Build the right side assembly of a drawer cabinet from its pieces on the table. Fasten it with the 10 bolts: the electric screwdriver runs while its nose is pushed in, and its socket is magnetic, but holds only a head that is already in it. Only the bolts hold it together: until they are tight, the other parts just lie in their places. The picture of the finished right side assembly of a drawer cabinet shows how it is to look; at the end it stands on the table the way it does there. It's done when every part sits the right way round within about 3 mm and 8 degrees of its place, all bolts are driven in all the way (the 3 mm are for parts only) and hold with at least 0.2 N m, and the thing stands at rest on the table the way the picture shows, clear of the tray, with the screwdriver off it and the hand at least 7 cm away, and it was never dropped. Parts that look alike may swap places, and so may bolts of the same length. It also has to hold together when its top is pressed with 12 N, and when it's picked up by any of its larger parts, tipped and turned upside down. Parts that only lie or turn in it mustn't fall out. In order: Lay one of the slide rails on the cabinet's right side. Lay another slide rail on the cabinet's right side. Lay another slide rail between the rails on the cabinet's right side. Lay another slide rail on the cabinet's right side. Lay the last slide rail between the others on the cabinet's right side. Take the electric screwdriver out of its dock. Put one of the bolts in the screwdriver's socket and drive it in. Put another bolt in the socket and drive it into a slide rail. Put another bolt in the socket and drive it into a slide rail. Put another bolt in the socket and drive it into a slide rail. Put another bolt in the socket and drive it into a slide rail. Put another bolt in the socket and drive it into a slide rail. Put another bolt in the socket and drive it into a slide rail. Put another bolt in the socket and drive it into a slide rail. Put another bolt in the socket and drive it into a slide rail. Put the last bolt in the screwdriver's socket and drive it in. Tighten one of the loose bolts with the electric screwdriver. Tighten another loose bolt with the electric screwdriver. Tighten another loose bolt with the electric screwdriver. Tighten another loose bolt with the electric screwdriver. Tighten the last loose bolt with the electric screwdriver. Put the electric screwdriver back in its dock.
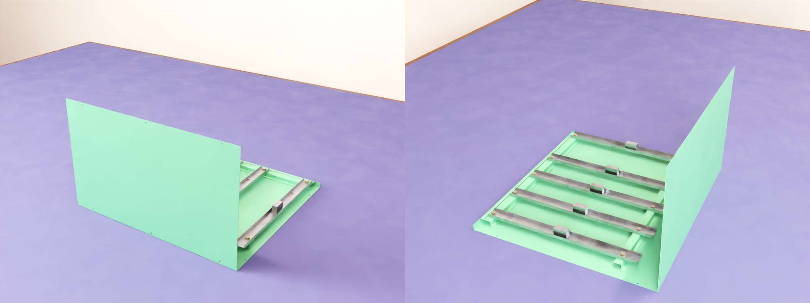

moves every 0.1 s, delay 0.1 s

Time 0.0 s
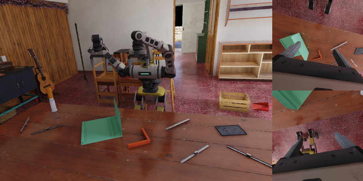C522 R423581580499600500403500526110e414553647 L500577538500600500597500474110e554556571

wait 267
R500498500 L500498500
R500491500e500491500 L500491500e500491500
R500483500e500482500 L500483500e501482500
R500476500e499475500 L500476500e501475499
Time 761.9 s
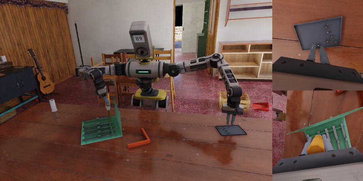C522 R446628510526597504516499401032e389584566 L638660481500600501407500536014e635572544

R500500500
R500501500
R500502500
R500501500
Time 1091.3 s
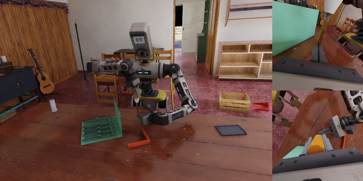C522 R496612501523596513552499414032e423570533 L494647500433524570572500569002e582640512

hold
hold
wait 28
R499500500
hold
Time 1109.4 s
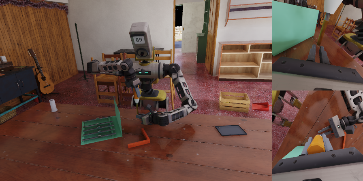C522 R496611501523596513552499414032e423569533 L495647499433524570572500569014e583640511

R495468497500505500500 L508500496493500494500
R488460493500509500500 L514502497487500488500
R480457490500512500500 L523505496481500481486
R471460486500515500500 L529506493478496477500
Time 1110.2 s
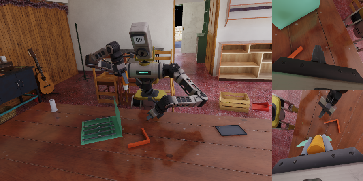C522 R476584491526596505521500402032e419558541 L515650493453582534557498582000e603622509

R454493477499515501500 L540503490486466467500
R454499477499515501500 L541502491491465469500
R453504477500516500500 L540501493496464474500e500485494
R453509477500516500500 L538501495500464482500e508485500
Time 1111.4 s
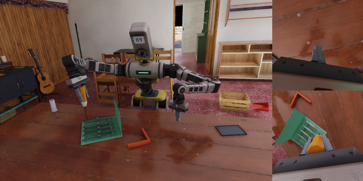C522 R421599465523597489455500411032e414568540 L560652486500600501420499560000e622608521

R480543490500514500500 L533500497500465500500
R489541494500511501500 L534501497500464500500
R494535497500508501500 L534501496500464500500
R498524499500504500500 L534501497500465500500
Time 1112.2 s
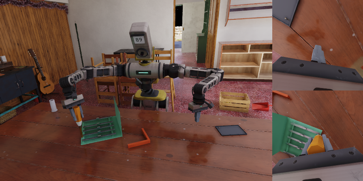C522 R412626460519597483434500425032e408580541 L589653483499600500409499459000e635596539

R501499500 L534503497500464500500
L534503497500464500500
L534503497500465500500
L533504497500465500500
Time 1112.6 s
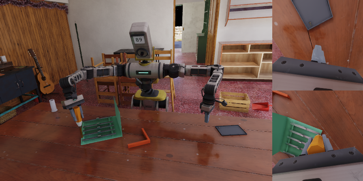C522 R412626460519597483434500425032e408580541 L603654481499600500443500418000e637591545

L532505497500466500500
L527506497500472500500
L522507498500480500500
L513508499500488499500
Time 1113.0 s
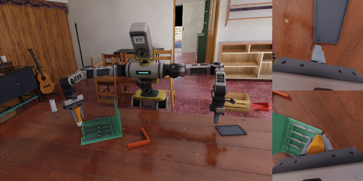C522 R412626460519597483434500425032e408580541 L618657480499600500491500400000e638588548

L506507500
L501504500
L500502500
hold
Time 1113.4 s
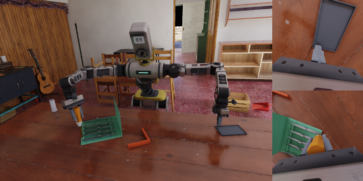C522 R412626460519597483434500425032e408580541 L620659480500600500499500400000e638588548

hold
hold
hold
hold
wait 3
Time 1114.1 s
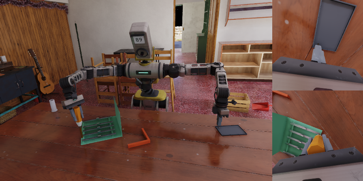C522 R412626460519597483434500424032e408580541 L620660480500600500498500400000e638588548

hold
hold
hold
hold
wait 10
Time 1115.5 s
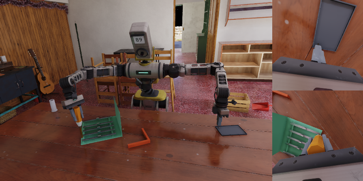C522 R412626460519597483434500424032e408580541 L620660480500600500498500400000e638588548

hold
hold
hold
hold
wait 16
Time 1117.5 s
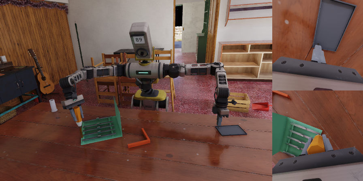C522 R412626460519597483434500425032e408580541 L620660480500600500498500400000e638588548

hold
hold
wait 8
R500500501
R500502501
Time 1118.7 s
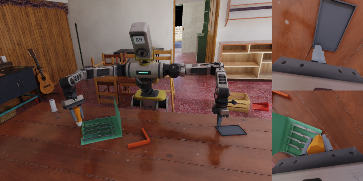C522 R412626460519597483434500424032e408580541 L620660480500600500498500400000e638588548

R500503501
R499503500
R499502500
hold
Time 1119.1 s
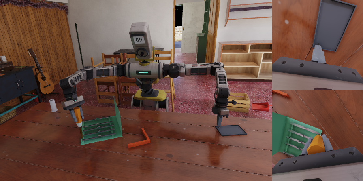C522 R412628460519597483434500425032e407581541 L620660480500600500498500400000e638588548

hold
hold
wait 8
R500500500
R500501500
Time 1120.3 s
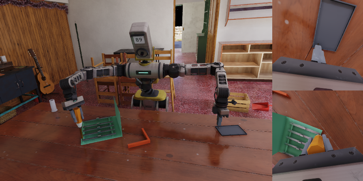C522 R412628460519597483434500425032e407581541 L620660480500600500498500400000e638588548

R500502500
hold
R500501501
R500501501
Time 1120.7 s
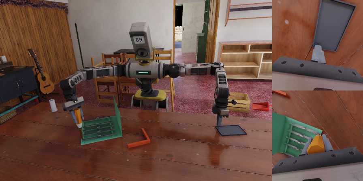C522 R412629460519597483434500424032e407582541 L620660480500600500498500400000e638588548

R500501500
R500501500
R501501500
R500501501
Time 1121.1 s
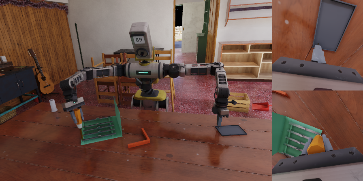C522 R412630460519597483434500424032e407582541 L620660480500600500498500400000e638588548

R500501501
R500501500
R500501500
R500501500
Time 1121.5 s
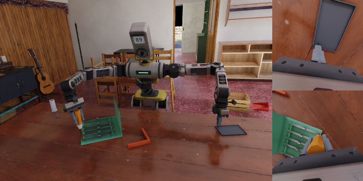C522 R412631460519597483434500425032e407582541 L620660480500600500498500400000e638588548

R500501500
R500501500
R500501500
R500502500
R500499500
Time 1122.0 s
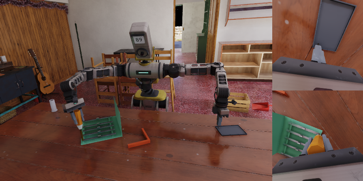C522 R412631460519597483434500424032e407583541 L620660480500600500498500400000e638588548

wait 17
R500500501
hold
R500500501
R500500501
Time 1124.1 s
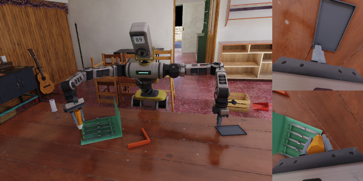C522 R412631460519597483435499424032e406583542 L620660480500600500498500400000e638588548

hold
hold
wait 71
R500501500
R500502500
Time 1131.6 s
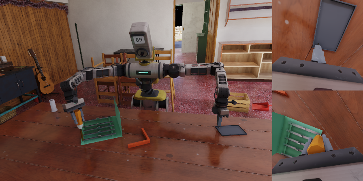C522 R412631460519597482434499424032e406583542 L620660480500600500498500400000e638588548

R500504499
R499506500
R499506500
hold
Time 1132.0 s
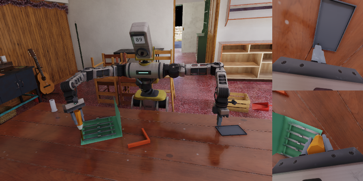C522 R412632460519597482434499424032e406583542 L620660480500600500498500400000e638588548

R500505500
hold
hold
hold
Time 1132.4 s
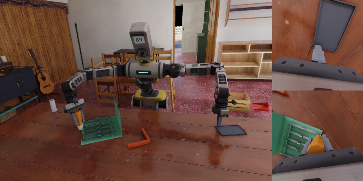C522 R412632460519597483434499424032e406583542 L620660480500600500498500400000e638588548

hold
R500505500
hold
hold
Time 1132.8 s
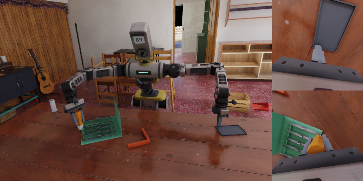C522 R412632460519597483434499424032e406583542 L620660480500600500498500400000e638588548

R499505500
hold
R499503500
R500500500
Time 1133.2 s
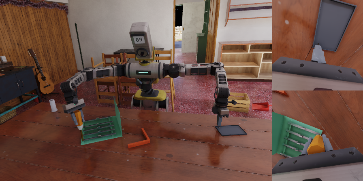C522 R412632460519597483435499424032e406583542 L620660480500600500498500400000e638588548

R500498500
hold
hold
hold
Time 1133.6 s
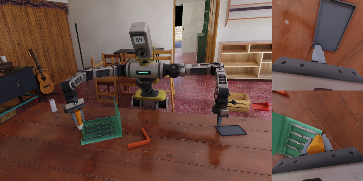C522 R412632460519597483434500424032e406583542 L620660480500600500498500400000e638588548

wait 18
L501502500
L501504500
L501504499
L501503499
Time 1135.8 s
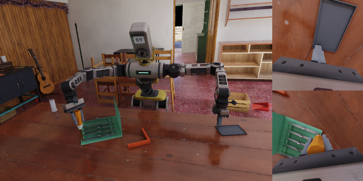C522 R412632460519597483434500424032e406583542 L620660480500600500498500400000e638588548

L501503500
L501504500
L501504500
L501503500
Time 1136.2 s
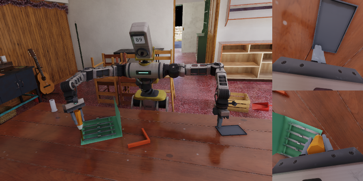C522 R412632460519597483434500424032e406583542 L621662479500600500498500400000e638589547

L501503500
L501503499
L502503499
L502503499
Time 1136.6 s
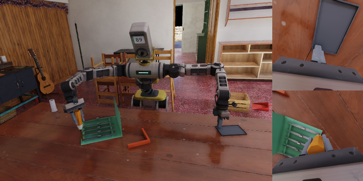C522 R412632460519597483434500424032e406583542 L621663479500600500498500400000e638589547

L501504500
L501505500
R500499500500500500500 L500500500
hold
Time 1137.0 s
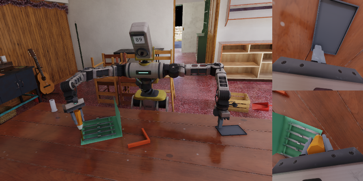C522 R412632460520596482434499424032e406583542 L622663479500600500498500400000e638589547

hold
hold
hold
hold
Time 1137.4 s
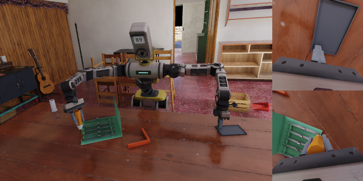C522 R412632460520596482434500424032e406583542 L622663479500600500498500400000e638589547

hold
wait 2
L502500500
L504500499
L504500499
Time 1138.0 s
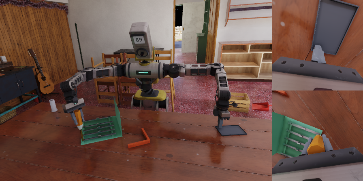C522 R412632460520596482434500424032e406583542 L622663479500600500498500400000e638589547

L504500499
L504500499
L505500499
L504500499
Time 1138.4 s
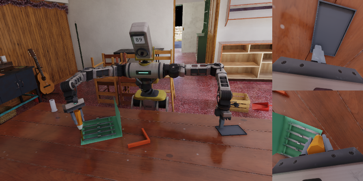C522 R412632460519597483434500424032e406583542 L624663479500600500498500400000e638589547

L504500499
L504500498
L505500498
hold
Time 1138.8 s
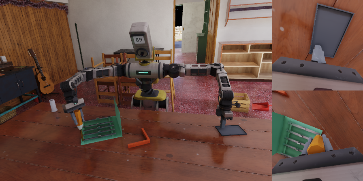C522 R412632460520597483434500424032e406583542 L625663478500600500498500400000e638589546

L501500500
hold
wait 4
L500497500
L499494500
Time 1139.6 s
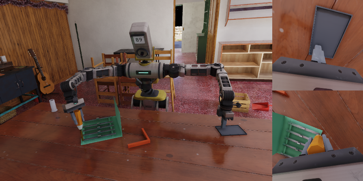C522 R412632460519597483434500424032e406583542 L626663478500600500498500400000e637589546

L495494501
L492495502500499500500
L491496502
L491497501500499500514
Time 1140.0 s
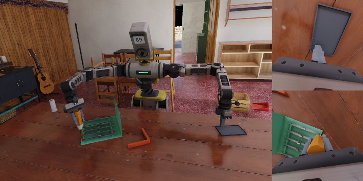C522 R412632460519597483434500424032e406583542 L623661478500600500499500400000e638589547

L494498500500500501509
L496499500
L499500500500500500500
hold
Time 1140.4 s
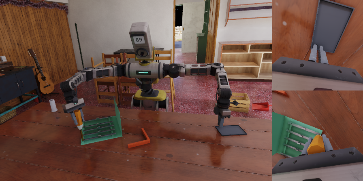C522 R412632460519597483434500424032e406583542 L622660478500600500499500400008e638589547

hold
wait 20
L500496500
L500488501
L500485501
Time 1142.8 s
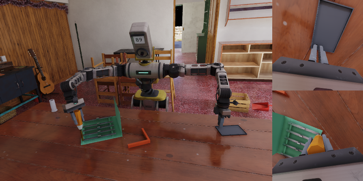C522 R412632460519597483434500424032e406583542 L622658478500600500499500400008e638588547

L500491500
hold
hold
hold
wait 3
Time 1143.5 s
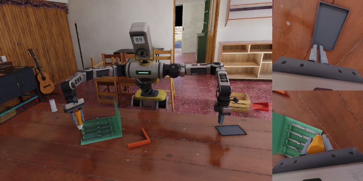C522 R412632460519597483434500424032e406583542 L622656478500600500499500400008e638588547

hold
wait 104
L500500500500500500504
L499501501
L498503501
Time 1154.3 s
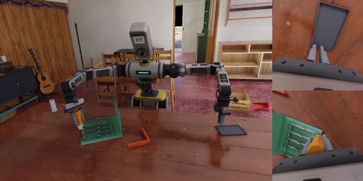C522 R412632460519597483434500424032e406583542 L622656478500600500499500400012e638588547

L496505502500499500500
L494507502500498500500
L495507502
L497505501
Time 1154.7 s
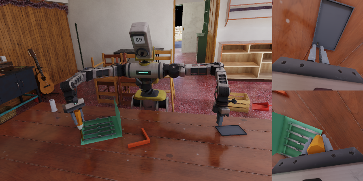C522 R412632460520597483434500424032e406583542 L620658479500600500501500400012e638588547

hold
L500501500
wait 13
L500501500
L501504500
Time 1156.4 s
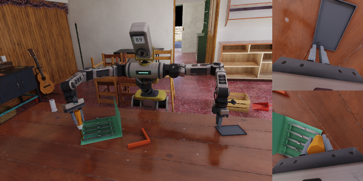C522 R412632460519597483434500424032e406583542 L619659479500600500501500400012e638588547

L501505500
L501504500
L501503500
L501504500
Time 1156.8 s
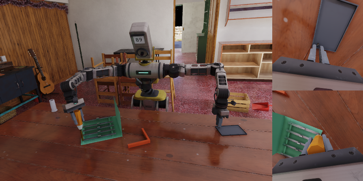C522 R412632460519597483434500424032e406583542 L620661479500600500501500400012e638589547

L501504501
L501503501
L501503500
L501503500
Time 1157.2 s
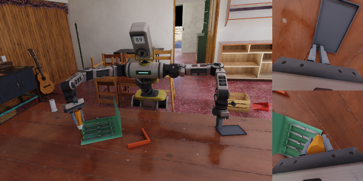C522 R412632460520597483434500424032e406583542 L620662479500600500501500400012e638589547

L501504500
L501504500
L501504500
L501503500
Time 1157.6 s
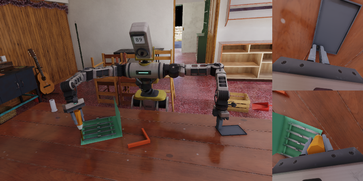C522 R412632460520597483434500424032e406583542 L620664479500600500501500400012e638589546

L501503500
L501504500
L501504500
L501504500
